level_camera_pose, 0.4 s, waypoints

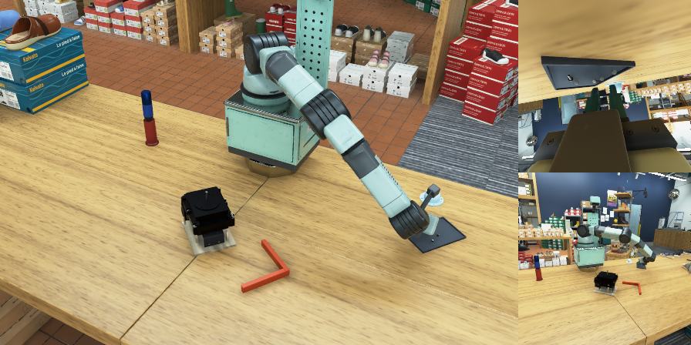R 458 935 1123, 45 57 68, -83 0 55, 19. Camera 973, 0 57 82, 100 0 0
R614734531545557568417500555019

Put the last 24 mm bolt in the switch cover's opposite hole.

R614738530547558567417501556011
